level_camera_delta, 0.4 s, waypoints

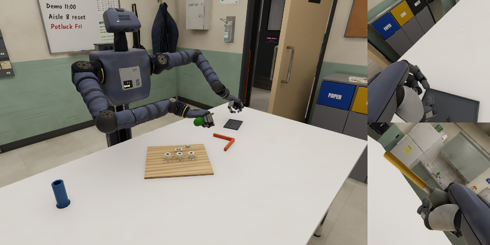R 128 462 951, 50 80 -32, 82 -56 -14, 0, tips 36 63 103, 19 34 72, 6 33 72, -9 28 69, -21 28 68. L 344 541 1362, 16 98 -15, -96 11 -27, 3, tips 18 -34 107, 18 -60 108, 6 -43 75, -10 -40 66, -21 -39 59. Camera 624, 0 41 91, 100 0 0

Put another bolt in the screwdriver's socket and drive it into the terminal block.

R500499501500500500500t498502499i502510485m499509483r499511480l499511479 L447534504499458505499t500500500i500500500m500499500r500500500l500500500
